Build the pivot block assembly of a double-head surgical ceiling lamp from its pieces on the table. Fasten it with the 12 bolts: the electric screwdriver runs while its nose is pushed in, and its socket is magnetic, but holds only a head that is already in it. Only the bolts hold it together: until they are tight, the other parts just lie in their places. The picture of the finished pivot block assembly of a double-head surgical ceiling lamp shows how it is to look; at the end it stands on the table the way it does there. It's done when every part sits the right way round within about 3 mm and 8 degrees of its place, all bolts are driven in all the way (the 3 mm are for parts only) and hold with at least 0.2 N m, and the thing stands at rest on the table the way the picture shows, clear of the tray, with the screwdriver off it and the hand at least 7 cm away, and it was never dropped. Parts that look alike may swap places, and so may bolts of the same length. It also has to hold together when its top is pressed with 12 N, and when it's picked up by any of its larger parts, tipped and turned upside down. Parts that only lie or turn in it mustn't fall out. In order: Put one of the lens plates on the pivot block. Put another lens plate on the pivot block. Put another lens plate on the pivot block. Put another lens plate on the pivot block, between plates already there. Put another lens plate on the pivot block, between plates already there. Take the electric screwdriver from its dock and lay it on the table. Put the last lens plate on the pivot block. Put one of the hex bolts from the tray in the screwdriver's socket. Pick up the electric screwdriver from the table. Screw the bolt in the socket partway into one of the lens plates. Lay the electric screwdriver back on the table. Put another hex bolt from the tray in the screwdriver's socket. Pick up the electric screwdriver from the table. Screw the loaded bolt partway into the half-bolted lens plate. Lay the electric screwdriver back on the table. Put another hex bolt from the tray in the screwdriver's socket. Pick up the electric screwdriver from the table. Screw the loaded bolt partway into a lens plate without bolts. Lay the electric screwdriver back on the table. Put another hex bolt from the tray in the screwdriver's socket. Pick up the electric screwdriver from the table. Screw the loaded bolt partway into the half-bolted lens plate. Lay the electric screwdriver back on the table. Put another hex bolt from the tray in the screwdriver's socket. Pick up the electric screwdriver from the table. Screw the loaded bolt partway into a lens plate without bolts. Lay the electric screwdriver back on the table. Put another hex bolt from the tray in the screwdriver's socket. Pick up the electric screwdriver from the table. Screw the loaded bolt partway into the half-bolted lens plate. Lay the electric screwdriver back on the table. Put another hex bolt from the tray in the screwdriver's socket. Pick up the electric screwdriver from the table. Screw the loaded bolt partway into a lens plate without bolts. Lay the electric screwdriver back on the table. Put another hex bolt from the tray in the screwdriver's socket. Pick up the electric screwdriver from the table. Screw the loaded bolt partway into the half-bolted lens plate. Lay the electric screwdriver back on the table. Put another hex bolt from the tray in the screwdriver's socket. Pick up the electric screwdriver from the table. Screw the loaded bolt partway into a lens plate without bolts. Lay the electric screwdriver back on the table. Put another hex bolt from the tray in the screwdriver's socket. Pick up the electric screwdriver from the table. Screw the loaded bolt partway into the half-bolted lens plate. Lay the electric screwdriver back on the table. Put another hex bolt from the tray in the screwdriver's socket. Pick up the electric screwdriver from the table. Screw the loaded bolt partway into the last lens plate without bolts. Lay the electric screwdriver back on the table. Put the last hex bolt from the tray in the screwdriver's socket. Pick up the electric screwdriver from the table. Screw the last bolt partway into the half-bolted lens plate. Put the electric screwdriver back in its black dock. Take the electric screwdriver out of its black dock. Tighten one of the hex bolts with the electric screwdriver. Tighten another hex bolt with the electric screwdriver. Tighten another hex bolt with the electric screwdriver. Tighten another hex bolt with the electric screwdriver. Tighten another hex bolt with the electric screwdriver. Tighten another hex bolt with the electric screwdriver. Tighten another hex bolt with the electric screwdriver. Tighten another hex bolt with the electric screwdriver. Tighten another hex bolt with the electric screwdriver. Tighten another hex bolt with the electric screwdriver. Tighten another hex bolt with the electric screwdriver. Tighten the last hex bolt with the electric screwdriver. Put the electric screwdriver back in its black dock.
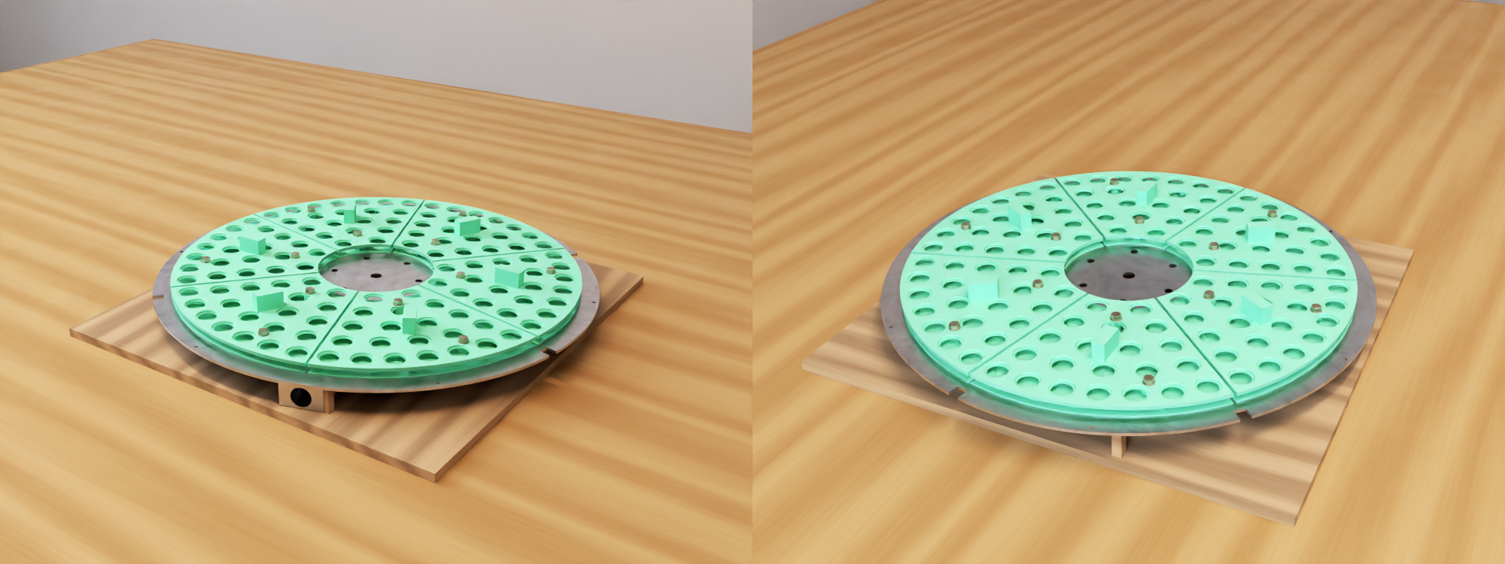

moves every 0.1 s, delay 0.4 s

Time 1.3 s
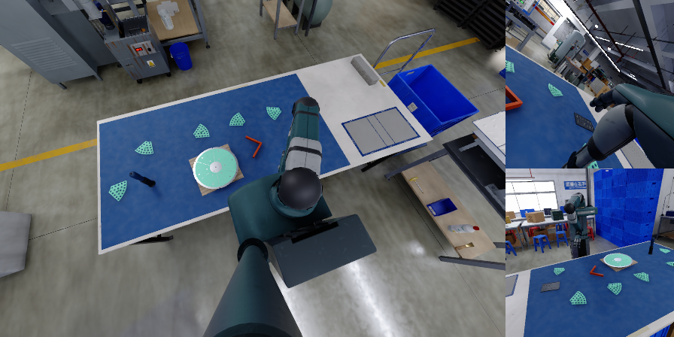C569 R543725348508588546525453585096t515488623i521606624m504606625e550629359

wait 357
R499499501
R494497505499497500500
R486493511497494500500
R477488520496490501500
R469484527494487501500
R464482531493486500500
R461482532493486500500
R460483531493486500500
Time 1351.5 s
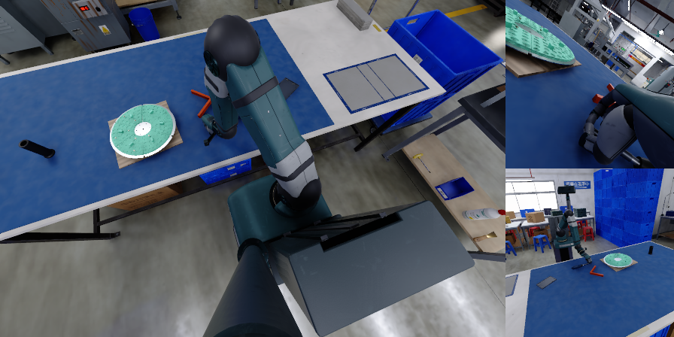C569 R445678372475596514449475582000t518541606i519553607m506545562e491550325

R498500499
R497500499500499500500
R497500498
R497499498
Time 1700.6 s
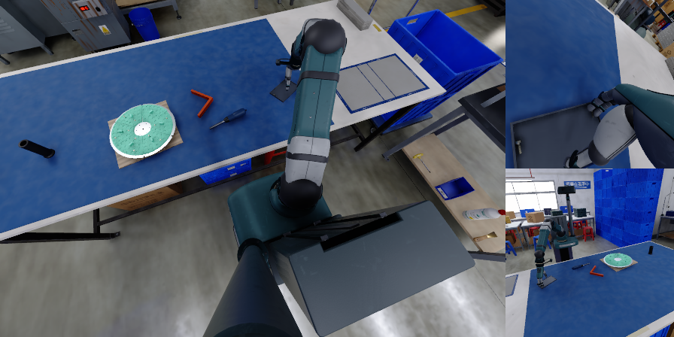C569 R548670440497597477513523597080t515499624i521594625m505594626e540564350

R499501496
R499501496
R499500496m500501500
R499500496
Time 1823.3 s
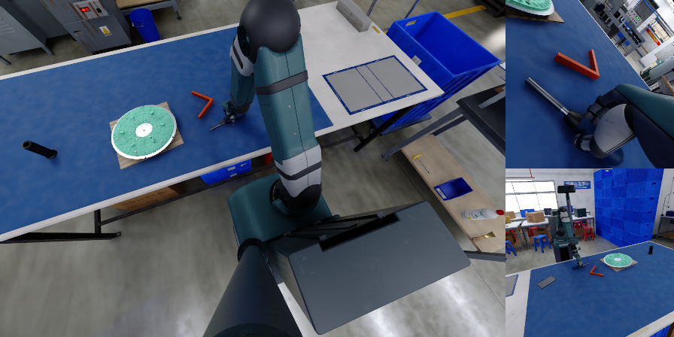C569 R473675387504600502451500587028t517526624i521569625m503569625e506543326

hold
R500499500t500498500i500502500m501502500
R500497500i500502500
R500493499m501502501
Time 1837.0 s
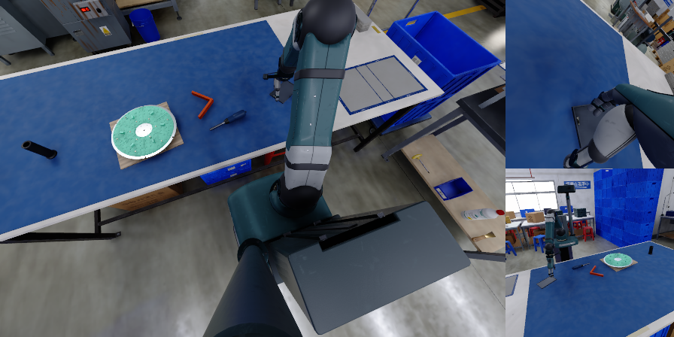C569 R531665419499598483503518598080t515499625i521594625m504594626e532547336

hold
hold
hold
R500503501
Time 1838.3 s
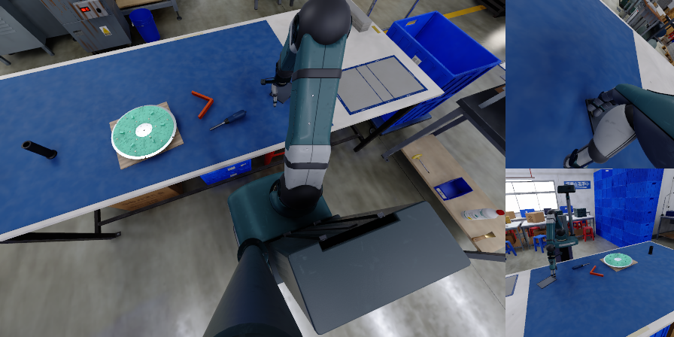C569 R529671415500597477502523597080t515499625i521594625m504594626e531549338

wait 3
R500501500
hold
R500501500
hold
R501501500
R501501501
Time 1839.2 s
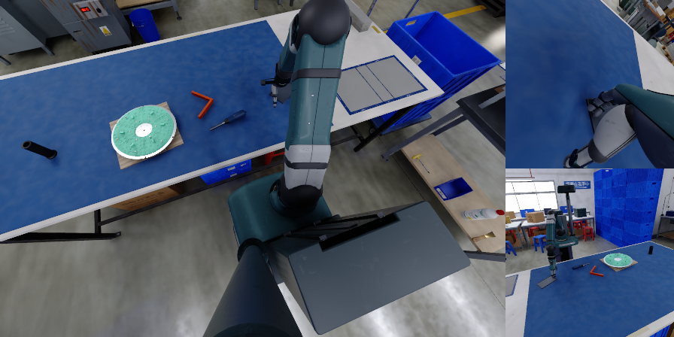C569 R529672415500597477502523597080t515499625i521594625m504594626e531549338

R502501502500501500500
R503502503
R503501503m499500500
R502501503m499501500
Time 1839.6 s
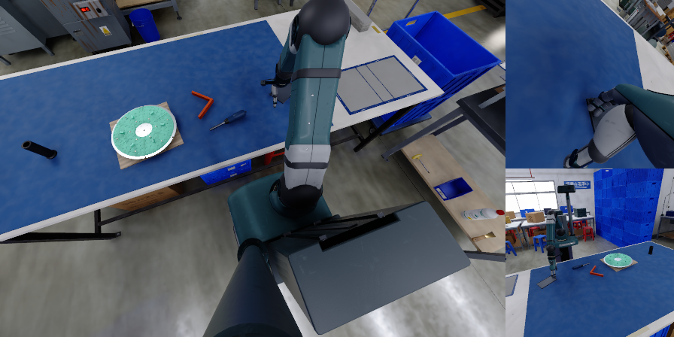C569 R529672415500597477502523597080t515499625i521594625m505594625e531549339

R502501503
R503501503499501500500m500502500
R503500503
R502500504m500503500
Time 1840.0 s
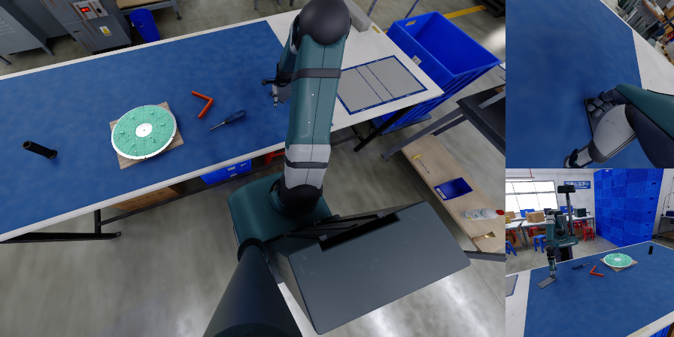C569 R530672416499597478503522597079t515499625i521594625m504593625e532550339

R502500504m500501500
R503500503
R503501503500501500500
R503501503
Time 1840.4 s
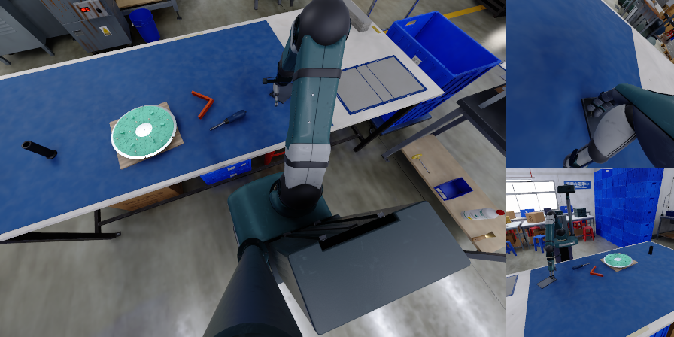C569 R531672417499597477504523597080t515499625i521594625m504594625e532551340

R502501503
R503501503
R503501503
R503500503501501500500
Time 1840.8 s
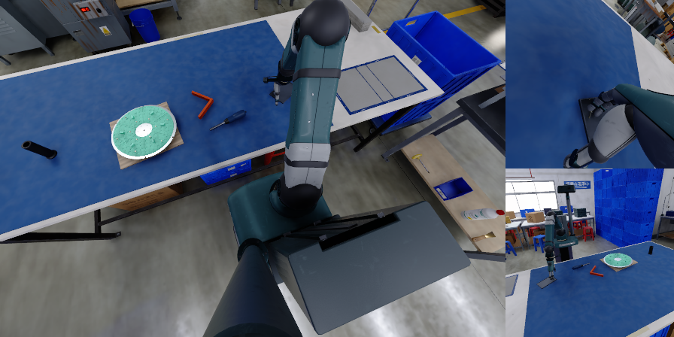C569 R532673419499597477504523597080t515499625i521594625m504595625e533551341

R503500503
R503501503
R502501503
R502501503
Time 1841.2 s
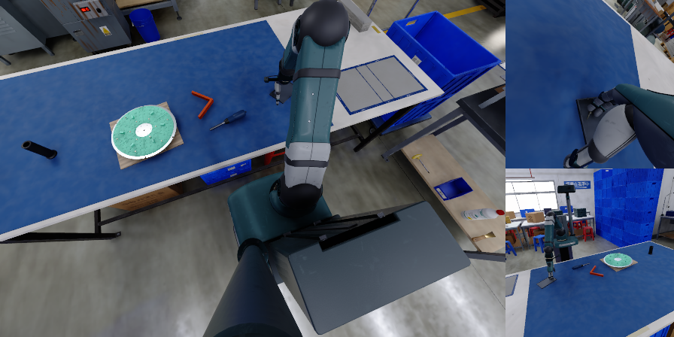C569 R533673420499597477505523597080t515499625i521594625m504595625e533552341

R503501503499501500500
R503501503
R503501503500501500500
R503501503
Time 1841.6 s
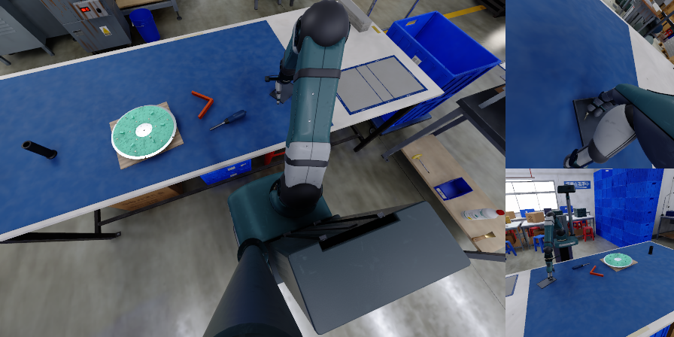C569 R534673421499597478505522597080t515499625i521594625m504594625e534553342

R502501503
hold
hold
R501501500m500502501
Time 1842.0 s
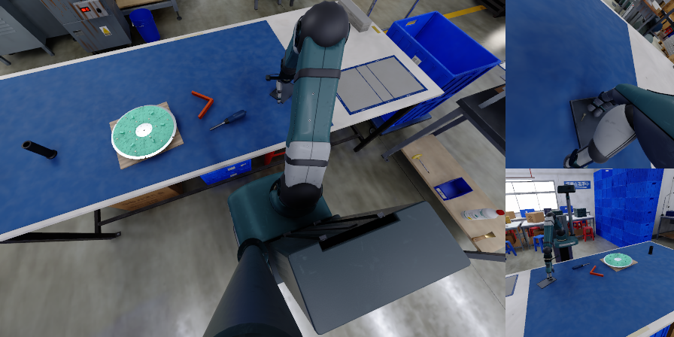C569 R535673422498597478506523597080t515499625i521594625m504594625e534554343

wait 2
R500498500
R500492500
R500489501502501501500m500501500
R501490502507504501500m500500499
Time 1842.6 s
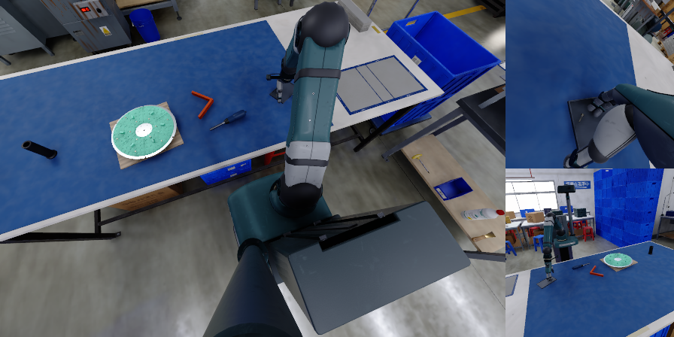C569 R536673423499597478507522597079t515499625i521594625m504593626e534554343

R502495504513506502500t500510499i500487500m500489499
R503501506517507503500
R503506506515506503500t500510500i500488500m500488500
R503508506509504502500t500511500i500488500m500488500
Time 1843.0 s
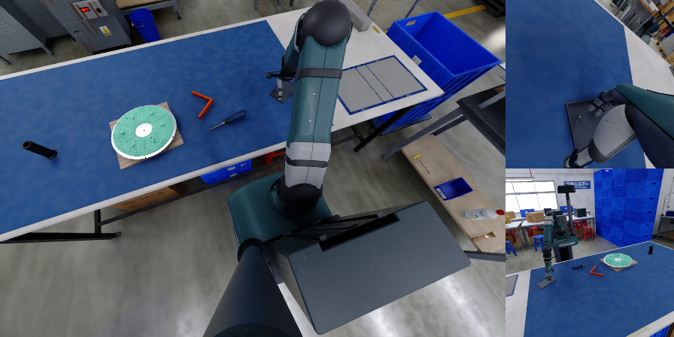C569 R536670423498598480508520598080t515499625i521594625m504595626e534553342

R502507505504502501500t499512500i500488500m500488500
Ri500488500m500488500
R500500500501500500500t500510500i500488500m500488500
Rt500509500i500489500m500488500
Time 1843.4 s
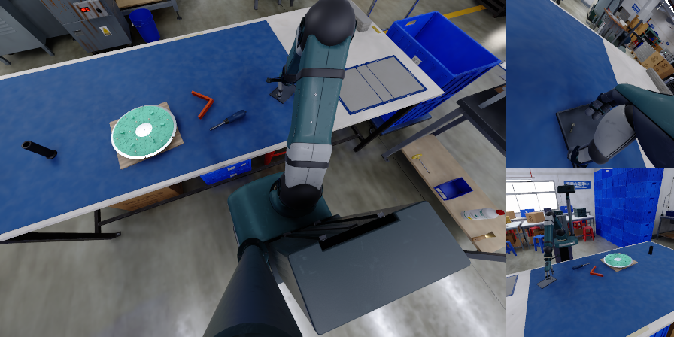C569 R537671427494600501516500599058t516509624i521581625m504583625e535551340

Rt500510500i500495500m500493500
Rt500510500i500496500m500495500
Rt500502499i500496499m500499499
Rt501511497i499490497m500494498
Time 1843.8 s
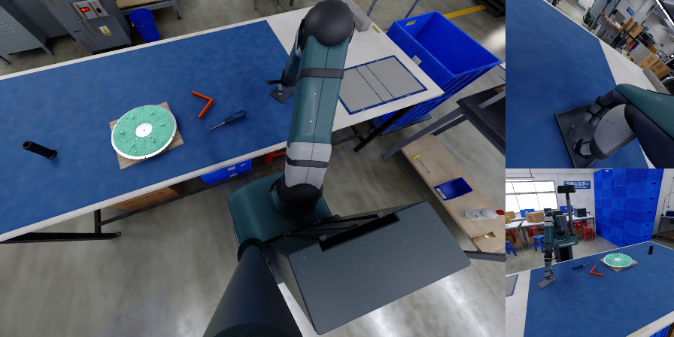C569 R537672428493600503517498598030t515522624i521566626m504568625e535552341

Rt502520493i499485495m500491497
Rt503524491i499485494m500490497
Rt502516493i500491496
Rt499491504i501509503m500506503
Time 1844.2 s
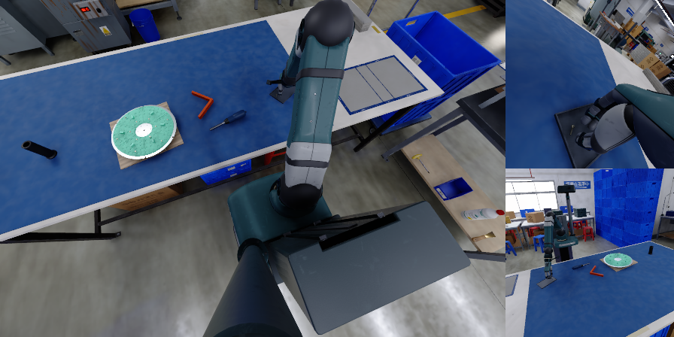C569 R537672428493600503517498598015t515531624i521559625m504562625e535552341

hold
hold
hold
hold
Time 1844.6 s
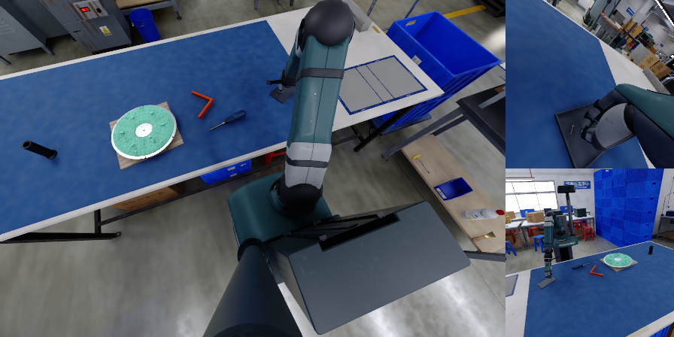C569 R537672428493600503517498598000t516544620i521552623m504552622e535552341

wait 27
Rt500496501i499506501m500498498
Rt500483503i498520503m501488487
Rt500468501i497535501m501482468
Rt501463499i496535498m501486459
Rt501468496i496526495m501495467
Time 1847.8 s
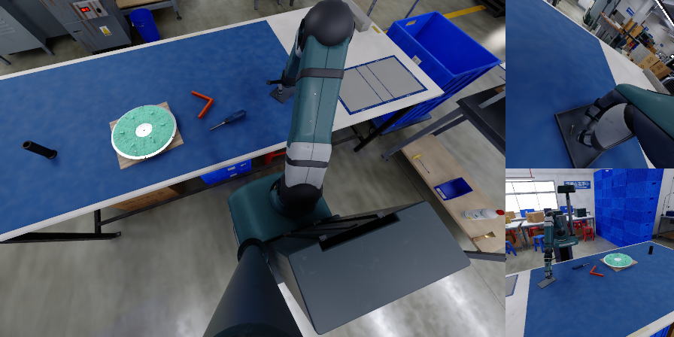C569 R537672428493600503517498598011t515534625i522560626m504560626e535552341

Rm501500482
Ri498506498m501500493
Rt500497499m500500495
Rm500501496
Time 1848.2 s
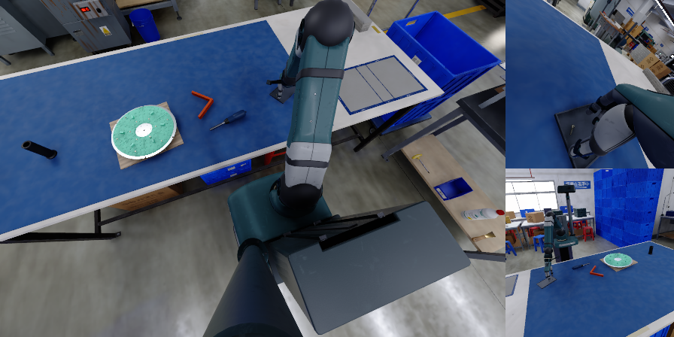C569 R537672427493600503517498598046t515507627i519592628m505542595e535552341

R500497500499499500500t500509501i500492501
R498489498498499499500i500489501
R494484493494497499500t500509501i500492501
R488486483487493497500t500503501
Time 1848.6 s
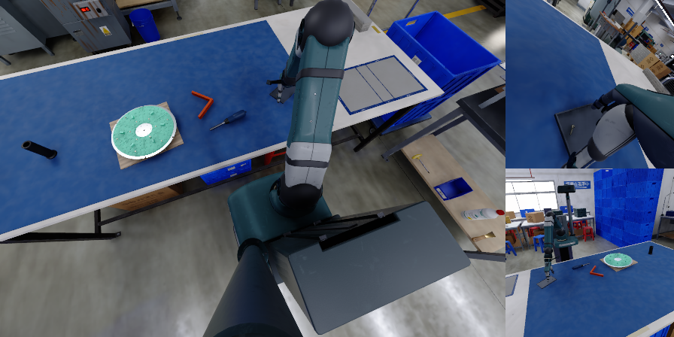C569 R537672428493600503517498598071t516488623i516604624m506543577e535552341

R484492479483490497500t500503500i500499500
R485501481484491497500
R490509487489494498500
R495515494
